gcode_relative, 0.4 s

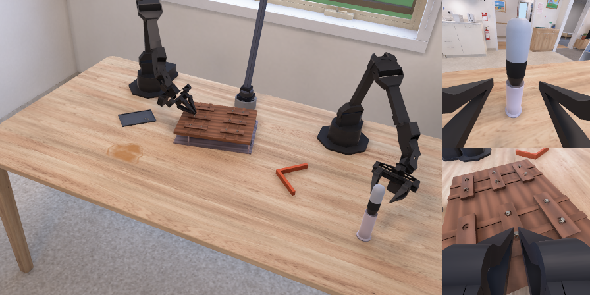R 280 -127 83, 1 75 -67, 100 -4 -3, 6. L 525 666 141, 92 -27 -29, -28 -96 0, 62. Camera 1721 614 1085, -74 -31 -59, -42 91 4

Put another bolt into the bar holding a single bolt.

T1 G91 G1 X-0.6 Y0.8 Z-4.1 A-0.2 B-0.2 C0.0 S0.0
